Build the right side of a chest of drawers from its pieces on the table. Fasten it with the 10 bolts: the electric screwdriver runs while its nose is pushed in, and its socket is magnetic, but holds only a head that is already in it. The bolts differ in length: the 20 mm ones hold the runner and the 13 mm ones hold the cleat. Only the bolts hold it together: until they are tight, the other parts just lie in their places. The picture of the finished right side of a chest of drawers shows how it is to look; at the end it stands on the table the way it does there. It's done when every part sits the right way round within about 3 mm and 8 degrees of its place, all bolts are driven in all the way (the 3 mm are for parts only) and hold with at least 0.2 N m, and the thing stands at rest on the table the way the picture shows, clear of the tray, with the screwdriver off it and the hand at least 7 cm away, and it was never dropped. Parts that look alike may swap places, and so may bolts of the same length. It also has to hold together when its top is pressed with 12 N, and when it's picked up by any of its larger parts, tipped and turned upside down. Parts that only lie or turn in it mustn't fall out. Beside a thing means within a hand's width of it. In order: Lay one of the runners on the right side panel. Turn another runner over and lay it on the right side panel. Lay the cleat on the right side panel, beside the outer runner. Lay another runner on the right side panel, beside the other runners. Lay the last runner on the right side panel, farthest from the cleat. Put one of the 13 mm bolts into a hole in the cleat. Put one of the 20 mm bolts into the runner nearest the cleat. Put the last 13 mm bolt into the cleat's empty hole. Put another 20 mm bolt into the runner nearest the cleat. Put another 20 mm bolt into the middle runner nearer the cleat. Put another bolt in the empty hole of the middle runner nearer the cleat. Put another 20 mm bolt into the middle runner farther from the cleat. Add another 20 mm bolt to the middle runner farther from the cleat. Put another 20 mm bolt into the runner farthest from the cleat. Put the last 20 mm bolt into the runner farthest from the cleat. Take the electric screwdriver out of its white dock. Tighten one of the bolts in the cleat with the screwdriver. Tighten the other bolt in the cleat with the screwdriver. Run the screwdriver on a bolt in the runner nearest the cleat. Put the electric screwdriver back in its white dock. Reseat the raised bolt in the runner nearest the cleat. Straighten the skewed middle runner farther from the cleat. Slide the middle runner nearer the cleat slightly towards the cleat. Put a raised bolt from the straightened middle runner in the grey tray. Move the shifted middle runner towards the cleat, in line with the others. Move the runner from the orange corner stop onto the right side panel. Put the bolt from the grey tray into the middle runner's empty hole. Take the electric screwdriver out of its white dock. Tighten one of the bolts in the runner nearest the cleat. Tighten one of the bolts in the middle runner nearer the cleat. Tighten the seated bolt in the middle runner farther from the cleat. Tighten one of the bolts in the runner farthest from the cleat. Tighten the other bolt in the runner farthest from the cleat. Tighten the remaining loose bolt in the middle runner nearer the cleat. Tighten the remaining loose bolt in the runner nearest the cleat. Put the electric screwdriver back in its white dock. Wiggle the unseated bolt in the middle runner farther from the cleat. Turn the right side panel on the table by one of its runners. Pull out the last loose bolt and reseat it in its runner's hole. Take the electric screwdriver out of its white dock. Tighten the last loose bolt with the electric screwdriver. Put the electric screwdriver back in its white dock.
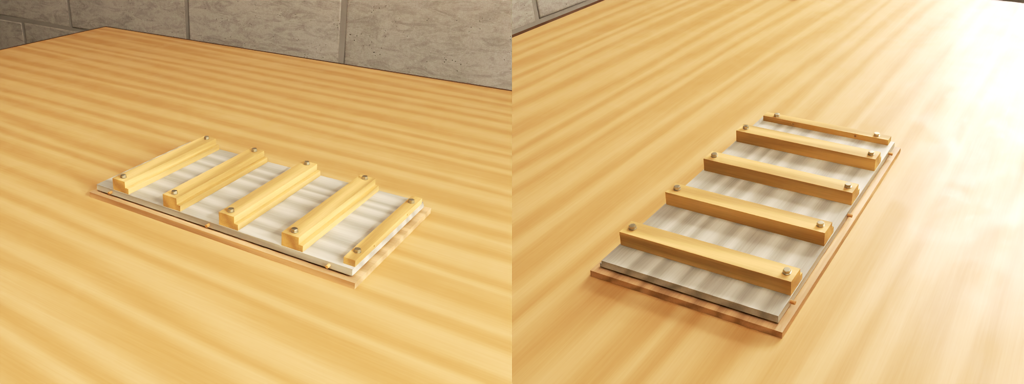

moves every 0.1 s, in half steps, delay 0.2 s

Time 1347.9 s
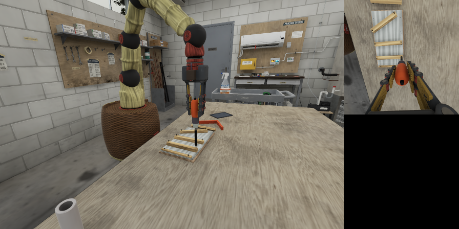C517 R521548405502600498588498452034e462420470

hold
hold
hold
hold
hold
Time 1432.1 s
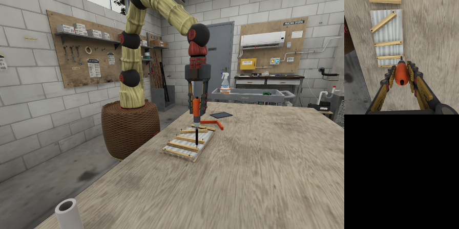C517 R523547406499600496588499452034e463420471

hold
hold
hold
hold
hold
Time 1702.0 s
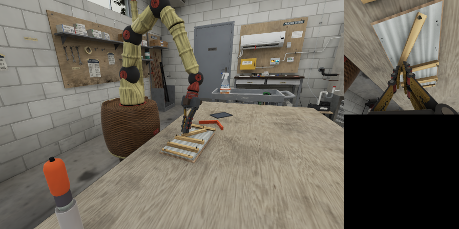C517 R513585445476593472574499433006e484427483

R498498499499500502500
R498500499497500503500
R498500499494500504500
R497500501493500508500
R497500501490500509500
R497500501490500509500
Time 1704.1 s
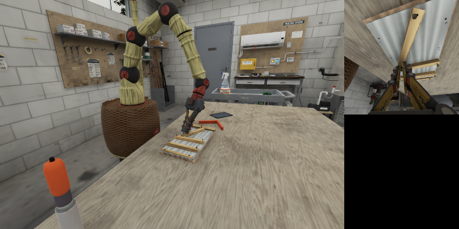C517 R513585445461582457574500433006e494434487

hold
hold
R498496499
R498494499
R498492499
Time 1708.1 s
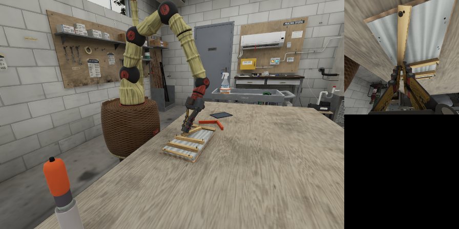C517 R513584445461582457574500433006e494434488

hold
hold
hold
hold
hold
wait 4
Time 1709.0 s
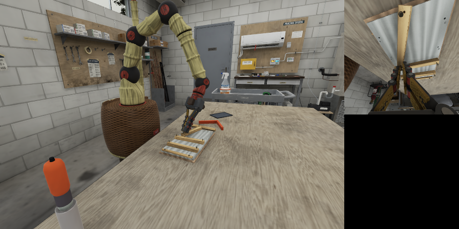C517 R513584445461582457574500433006e494434488

hold
hold
hold
hold
hold
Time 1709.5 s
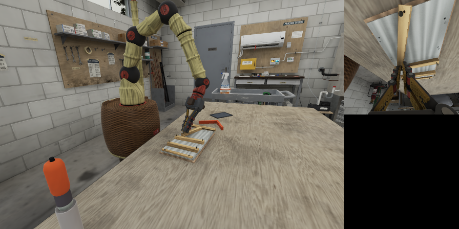C517 R513584445461582457574500433006e494434488

hold
hold
hold
hold
hold
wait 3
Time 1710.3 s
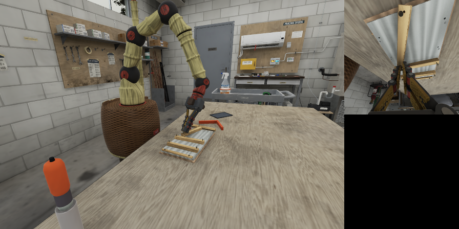C517 R513584445461582457574500433006e494434488

hold
hold
hold
hold
hold
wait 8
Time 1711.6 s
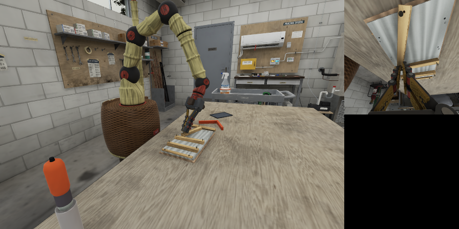C517 R513584445461582457574500433006e494434488

hold
hold
hold
hold
hold
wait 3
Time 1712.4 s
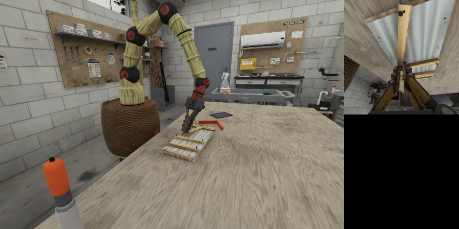C517 R513584445461582457574500433006e494434488

hold
hold
hold
hold
hold
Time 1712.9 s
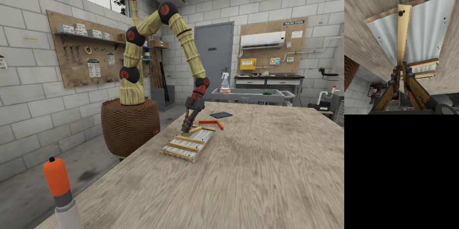C517 R513584445461582457574500433006e494434488

hold
hold
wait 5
R498496499501500496500
R498496499505500493500
R496498499507500492500
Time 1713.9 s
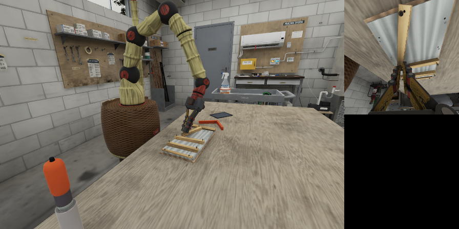C517 R513584445461582457574500433006e494434488

R494498498510500491500
R496498499512500492500
R498498499510500491500
R498498499507500492500
R496498500507500494509
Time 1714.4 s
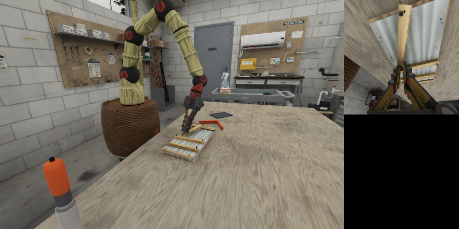C517 R513584445468587464574500433006e489431486

hold
hold
hold
hold
R498496499
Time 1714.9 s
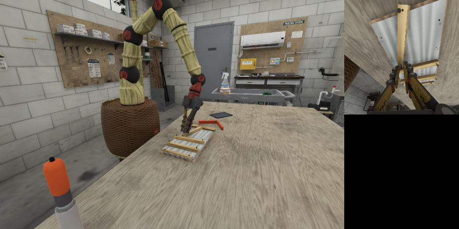C517 R513584445471590467574499433016e487429485

R498496499500500500504
R498494499
R498492499500500500503
R498488499501500498500
R500484500504500495504
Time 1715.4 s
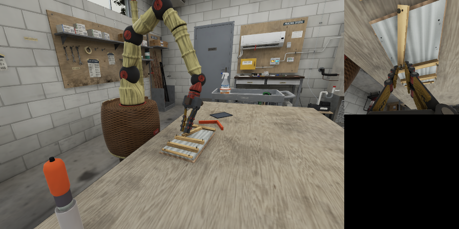C517 R513584445471590467574500433021e487429485

R503482503509500493500
R504482506513500488504
R507482509520500482500
R508482512523500479504
R508484512526500478500
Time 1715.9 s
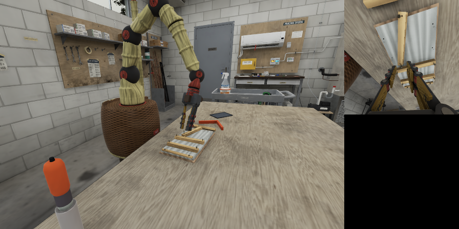C517 R514580446477594474574499433031e482425485

R508484512525500480500
R507486509522500481500
R507488509517500483500
R504490506513502488500
R503492503509502493500
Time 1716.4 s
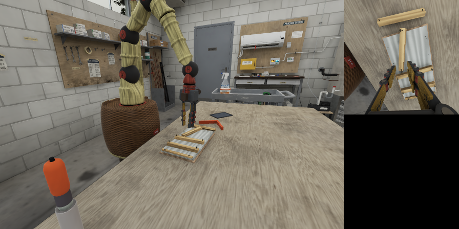C517 R517577449497600495574499433036e472419481

R501496503504500495500
hold
hold
hold
hold
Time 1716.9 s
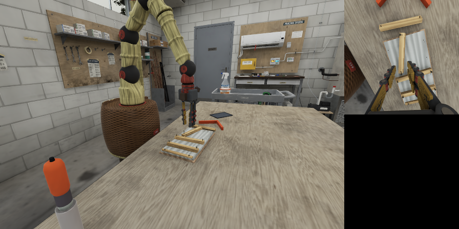C517 R518576450501600499574499433036e470418480

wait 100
R498496499
R498494499
R498490499500498500504
R499486502500488500500
R500486504500474500500
R503490508500454500500
R505494508500438500500
